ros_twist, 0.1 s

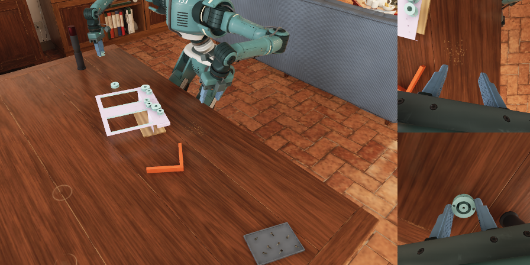R 377 -380 814, 0 12 -99, 73 68 8, 40. L 339 494 930, 1 -28 -96, -96 26 -8, 57. Base. Camera 1014 1185 1554, -52 -57 -64, -76 65 2

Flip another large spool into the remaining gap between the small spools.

right_twist: {linear: {x: -0.005, y: 0.217, z: 0.099}, angular: {x: 0.92, y: 0.23, z: -0.81}}
right_gripper: {position: 0.037}
left_twist: {linear: {x: 0.014, y: -0.239, z: 0.026}, angular: {x: -0.71, y: -0.21, z: -0.40}}
left_gripper: {position: 0.057}
cmd_vel: {linear: {x: 0.000, y: 0.000}, angular: {z: 0.00}}
